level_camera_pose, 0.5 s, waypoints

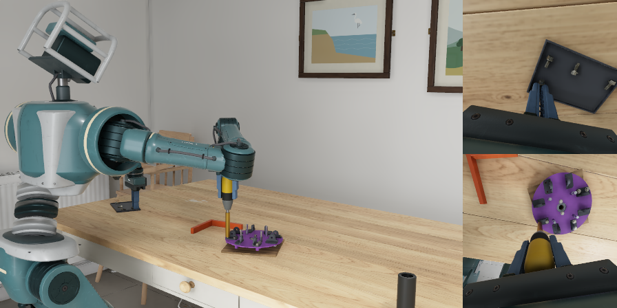R -11 372 1673, 0 100 1, 95 0 -33, 36. L -385 525 2157, 0 100 0, -50 0 87, 4. Base. Camera 543, 0 14 99, 100 0 0
R497593668500600501595500467036 L404631789500600500450500587004 B500500500

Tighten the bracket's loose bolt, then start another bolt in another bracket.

R497595668500600500595500467000 L404632789500600500450500587000
